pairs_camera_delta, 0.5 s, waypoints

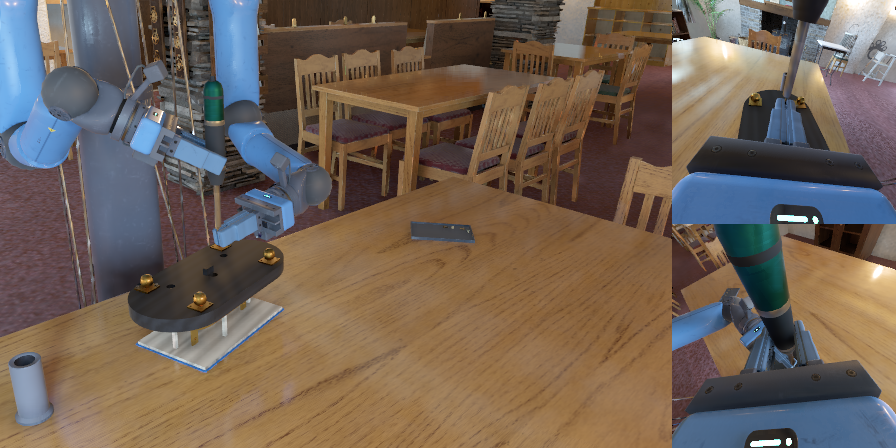R -185 -99 938, 86 39 34, 19 38 -91, 30. L -184 19 995, -63 42 -66, -78 -27 57, 2. Base. Camera 573, 3 -92 -38

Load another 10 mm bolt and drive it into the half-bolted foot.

R: position x=+0 y=-1 z=+0 rotation rx=+0.2 ry=+0.1 rz=-0.4 grip=-30 | L: position x=+0 y=-1 z=+0 rotation rx=-0.1 ry=+0.0 rz=+0.0 grip=-1 | base forward=+0 left=+0 turn_left=+0.0
